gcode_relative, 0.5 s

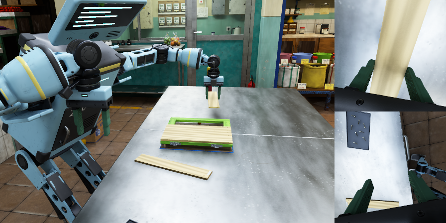R 400 -298 266, 0 0 -100, -96 -27 0, 66. L 460 668 94, 0 -1 -100, 95 32 0, 57. Base. Camera 885 -832 563, -41 85 -34, 90 43 -3

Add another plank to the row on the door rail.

T2 G91 G1 X3.5 Y-89.6 Z26.3 A-1.0 B-0.9 C-28.7 S46.8
